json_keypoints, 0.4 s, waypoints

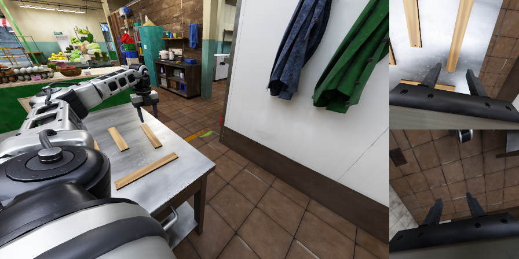R 389 -271 931, 0 0 -100, 7 100 0, 54. L 332 635 898, 0 0 -100, 99 -15 0, 58. Base. Head 47 33. Camera 101 65 1205, 57 61 -55, 73 -69 0
{"right": {"points": [389.1, -270.3, 1051.1, 386.7, -307.6, 931.2, 392.0, -233.5, 931.0]}, "left": {"points": [332.1, 635.2, 1017.8, 370.7, 629.2, 897.7, 293.2, 640.9, 897.8]}, "base": [0.0, 0.0, 0.000], "head": [0.815, 0.581]}

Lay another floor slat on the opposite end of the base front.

{"right": {"points": [389.4, -270.1, 1050.9, 387.0, -307.4, 931.0, 392.3, -233.3, 930.8]}, "left": {"points": [331.4, 646.0, 896.3, 370.6, 640.7, 776.4, 293.0, 652.4, 776.2]}}
